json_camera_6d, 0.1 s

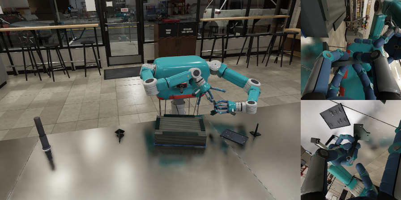R 408 -6 1296, 59 78 20, 31 -45 84, 33, tips 0 -24 123, 96 0 109, 0 23 123, -96 0 109. L 438 45 1312, -94 -1 34, -32 -33 -89, 15, tips 0 14 121, 14 0 120, 0 -14 120, -13 0 120. Base. Camera 793, -3 -89 -45
{"right": {"position": [0.408, -0.006, 1.296], "rotation": [-0.749, 0.432, 0.503, 0.305, -0.448, 0.840], "gripper": 0.033, "thumb": [0.000, -0.024, 0.123], "index": [0.096, 0.000, 0.109], "middle": [0.000, 0.023, 0.123], "ring": [-0.096, 0.000, 0.109]}, "left": {"position": [0.438, 0.045, 1.312], "rotation": [-0.118, 0.945, -0.304, -0.317, -0.326, -0.891], "gripper": 0.015, "thumb": [0.000, 0.014, 0.121], "index": [0.014, 0.000, 0.120], "middle": [0.000, -0.014, 0.120], "ring": [-0.013, 0.000, 0.120]}, "base": [0.000, 0.000, 0.000]}

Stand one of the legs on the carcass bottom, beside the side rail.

{"right": {"position": [0.418, 0.008, 1.300], "rotation": [-0.742, 0.431, 0.514, 0.315, -0.452, 0.835], "gripper": 0.034, "thumb": [0.000, -0.024, 0.123], "index": [0.096, 0.000, 0.109], "middle": [0.000, 0.024, 0.123], "ring": [-0.096, 0.000, 0.108]}, "left": {"position": [0.438, 0.045, 1.312], "rotation": [-0.119, 0.945, -0.304, -0.317, -0.326, -0.891], "gripper": 0.000, "thumb": [0.001, 0.011, 0.119], "index": [0.002, -0.003, 0.114], "middle": [0.004, -0.004, 0.115], "ring": [-0.007, -0.004, 0.117]}, "base": [0.000, 0.000, 0.000]}
